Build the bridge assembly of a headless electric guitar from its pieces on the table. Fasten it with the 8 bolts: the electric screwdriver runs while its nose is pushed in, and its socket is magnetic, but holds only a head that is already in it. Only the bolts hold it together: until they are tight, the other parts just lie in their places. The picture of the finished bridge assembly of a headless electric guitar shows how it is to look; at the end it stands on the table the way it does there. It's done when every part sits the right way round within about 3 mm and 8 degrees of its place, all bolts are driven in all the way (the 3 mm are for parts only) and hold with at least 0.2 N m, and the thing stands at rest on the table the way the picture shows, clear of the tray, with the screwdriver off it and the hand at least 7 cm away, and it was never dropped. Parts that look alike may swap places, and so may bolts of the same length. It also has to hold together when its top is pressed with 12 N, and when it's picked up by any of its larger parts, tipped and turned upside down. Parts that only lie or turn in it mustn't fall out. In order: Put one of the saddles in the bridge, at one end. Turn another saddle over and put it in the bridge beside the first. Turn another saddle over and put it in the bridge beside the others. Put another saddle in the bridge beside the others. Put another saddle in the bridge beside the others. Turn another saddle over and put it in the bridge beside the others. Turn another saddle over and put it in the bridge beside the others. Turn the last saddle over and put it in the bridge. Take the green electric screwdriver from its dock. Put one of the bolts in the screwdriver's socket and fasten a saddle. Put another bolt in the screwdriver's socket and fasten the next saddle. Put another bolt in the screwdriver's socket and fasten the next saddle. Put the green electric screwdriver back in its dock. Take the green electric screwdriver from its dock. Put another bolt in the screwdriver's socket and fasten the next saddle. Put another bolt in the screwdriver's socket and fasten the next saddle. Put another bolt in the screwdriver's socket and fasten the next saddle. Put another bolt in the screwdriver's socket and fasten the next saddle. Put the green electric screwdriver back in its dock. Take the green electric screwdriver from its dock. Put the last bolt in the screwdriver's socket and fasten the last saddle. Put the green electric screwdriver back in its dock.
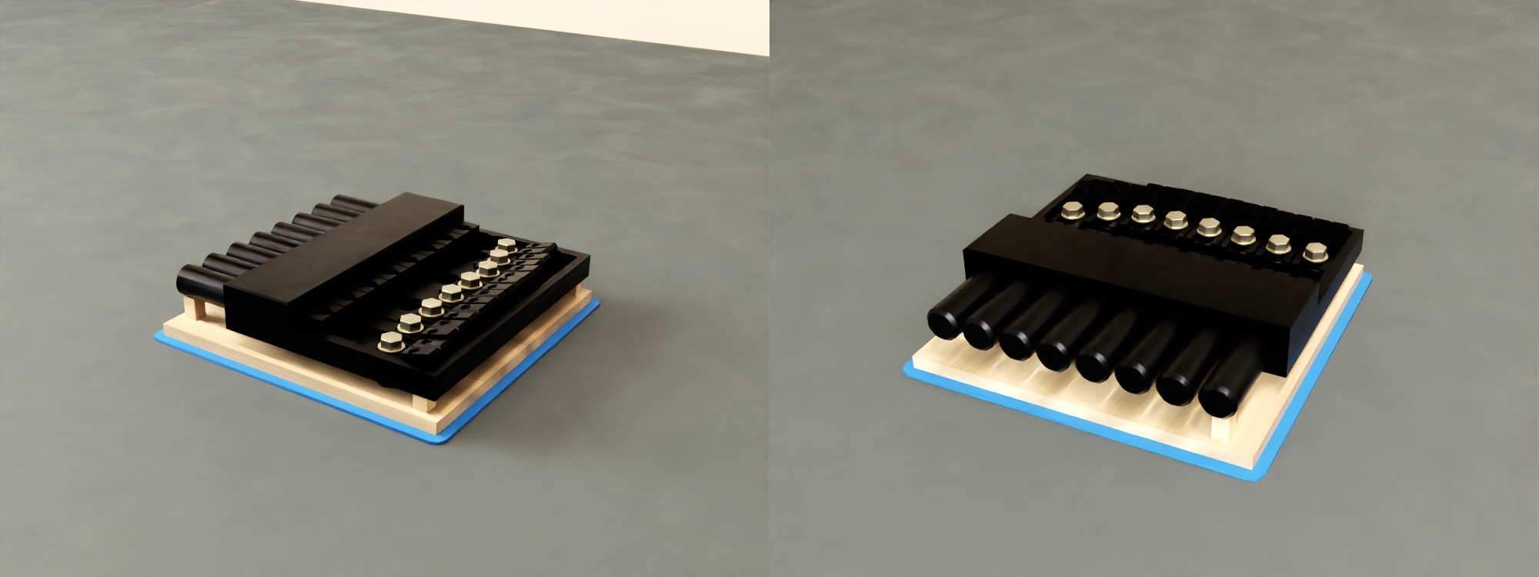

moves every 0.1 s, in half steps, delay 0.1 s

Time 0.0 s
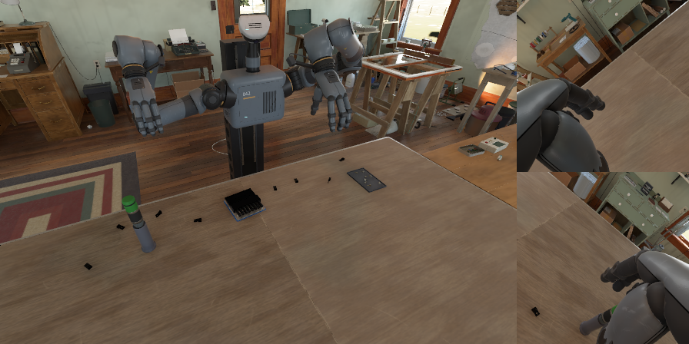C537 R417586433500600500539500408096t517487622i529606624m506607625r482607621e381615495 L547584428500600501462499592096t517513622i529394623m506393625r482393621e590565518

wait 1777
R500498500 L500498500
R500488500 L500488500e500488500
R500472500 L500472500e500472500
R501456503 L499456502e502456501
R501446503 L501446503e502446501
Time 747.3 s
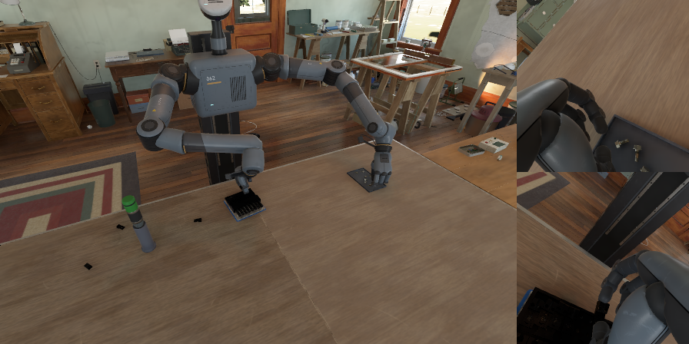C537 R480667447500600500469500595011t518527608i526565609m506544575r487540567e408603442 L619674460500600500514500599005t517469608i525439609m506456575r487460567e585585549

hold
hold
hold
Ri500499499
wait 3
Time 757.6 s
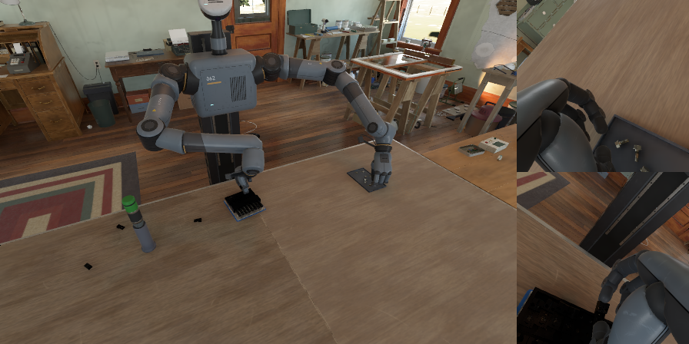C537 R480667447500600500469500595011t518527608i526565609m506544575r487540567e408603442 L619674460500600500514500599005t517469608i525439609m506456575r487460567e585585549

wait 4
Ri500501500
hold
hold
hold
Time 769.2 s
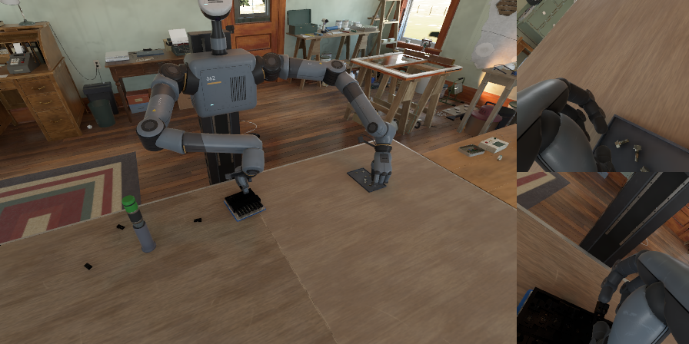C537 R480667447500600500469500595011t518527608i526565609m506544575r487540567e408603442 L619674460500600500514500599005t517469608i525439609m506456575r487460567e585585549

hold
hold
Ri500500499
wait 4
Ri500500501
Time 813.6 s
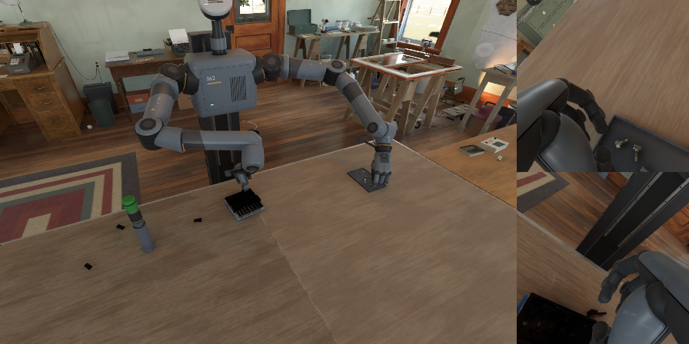C537 R479663448500600500468500595011t518527608i526565609m506544575r487540567e407601441 L620674460499600500514500599005t517469608i525439609m506456575r487460567e585585549

R429492562
R422516568
R429540561
R451556542
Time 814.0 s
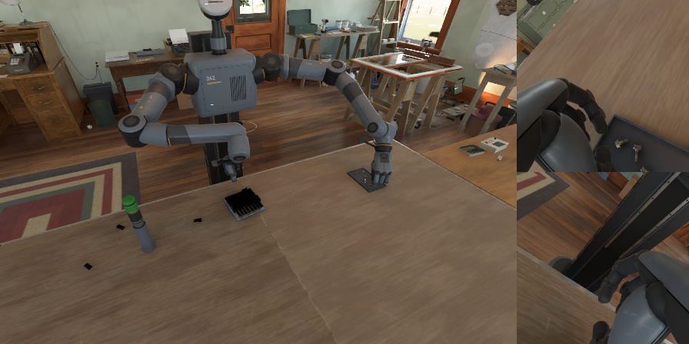C537 R466662459500600499469501595011t518527608i526565609m506544575r487540567e392600443 L619674460499600500514500599005t517469608i525439609m506456575r487460567e585585549

R475558522e486516511
R490548507
R497534501
R499520502
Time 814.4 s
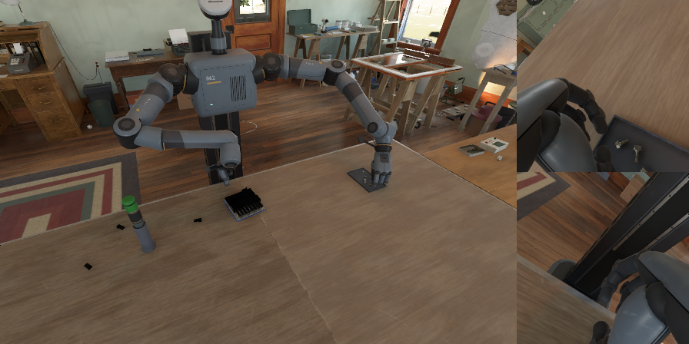C537 R459674465500600500469500595011t518527608i526565609m506544575r487540567e387603446 L619674460500600500514500599005t517469608i525439609m506456575r487460567e585585549

hold
hold
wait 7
R500502500
R500506500
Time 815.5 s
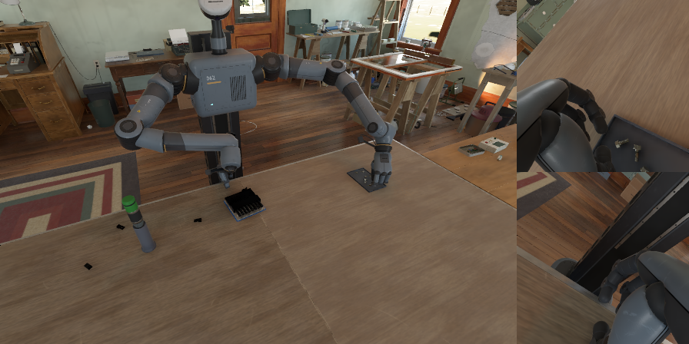C537 R459676465500600500469500595011t518527608i526565609m506544575r487540567e387605447 L619674460500600500514500599005t517469608i525439609m506456575r487460567e585585549

R500508500
R500506500
R500504500
R500504500
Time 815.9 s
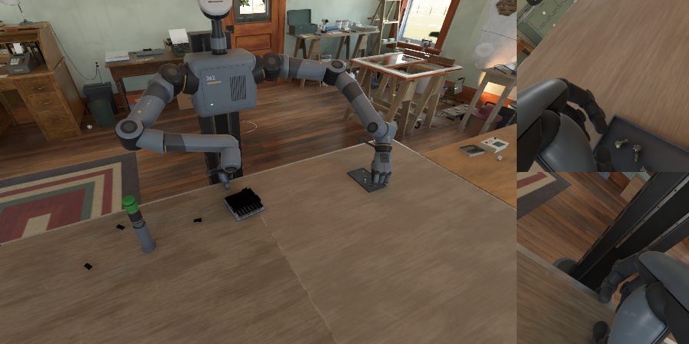C537 R459677465500600500469500595011t518527608i526565609m506544575r487540567e388605447 L619674460500600500514500599005t517469608i525439609m506456575r487460567e585585549

R500504500
hold
R500504500
R500504500
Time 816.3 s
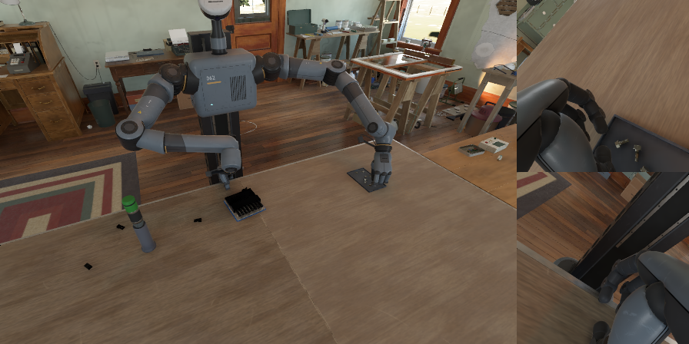C537 R459678465500600500469500595011t518527608i526565609m506544575r487540567e388606447 L619674460500600500514500599005t517469608i525439609m506456575r487460567e585585549

R500504500
R500504500
R500504500
R500504500
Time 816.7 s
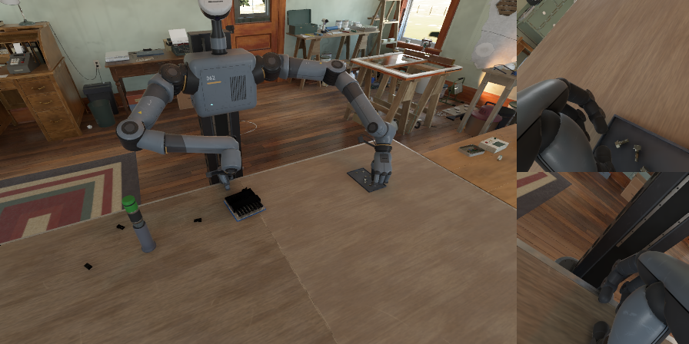C537 R459679465500600500469500595011t518527608i526565609m506544575r487540567e388606447 L619674460500600500514500599005t517469608i525439609m506456575r487460567e585585549

hold
hold
R500500500
hold
Rt499500500
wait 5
Rt500496501i500504500
Rt500495501
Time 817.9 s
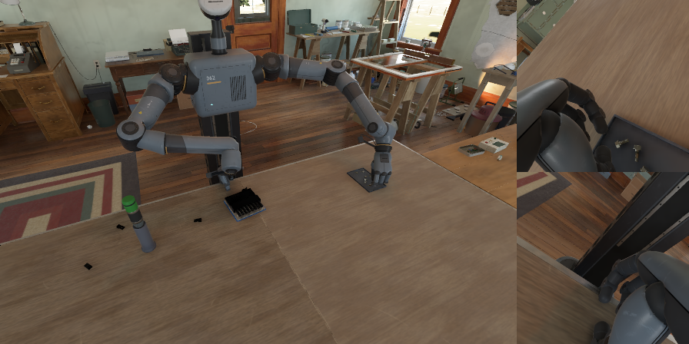C537 R459680465500600500469500595011t517527607i526565609m506544575r487540567e388606447 L619674460500600500514500599005t517469608i525439609m506456575r487460567e585585549

Rt500494501i500504500
R500502500t500492501i500505500
Rt500492500
hold
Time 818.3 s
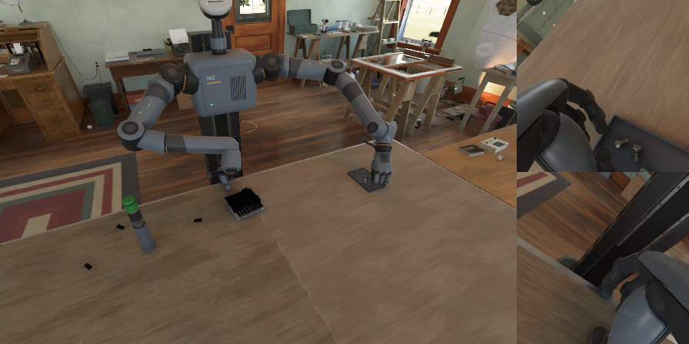C537 R459680465500600500469500595020t517521608i526571609m506544575r487540567e388606447 L619674460500600500514500599005t517469608i525439609m506456575r487460567e585585549

Rt501496500
hold
Rt501494501i501504500
hold
Rt500495500
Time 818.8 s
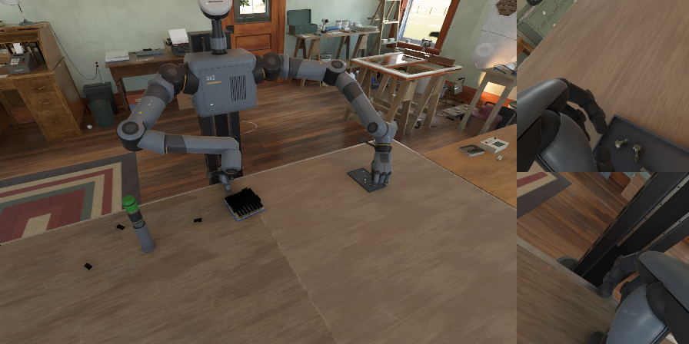C537 R459680466500600500468500595027t518515608i527575609m506544575r487540567e388606447 L619674460500600500514500599005t517469608i525439609m506456575r487460567e585585549

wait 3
R498502499t499498499
R497502503t499499499
R496502505
R497500507t500500499
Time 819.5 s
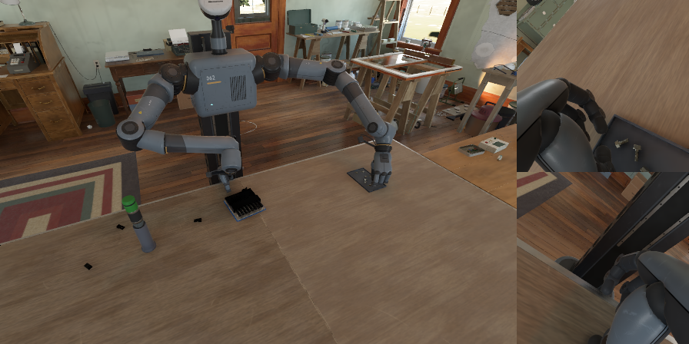C537 R459679466500600499469501595031t517513608i527577609m506544575r487540567e388606447 L619674460500600500514500599005t517469608i525439609m506456575r487460567e585585549

R497494507t500500499
R498484505t500501499
R502474505t500505499i499495499
R510466507t500511500i499489500
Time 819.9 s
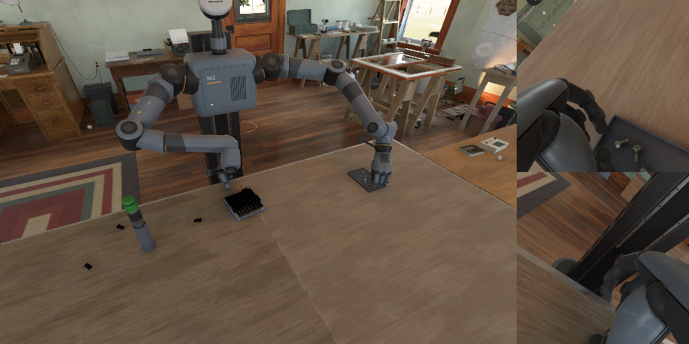C537 R459678467500600500468500595029t517514608i527577609m506544575r487540567e387606447 L619674460500600500514500599005t517469608i525439609m506456575r487460567e585585549

R515470506t500512500i499489500
R509484504t500501500i500499500
R502496501t500502499i500499498m500500497r500500497
Ri500499498
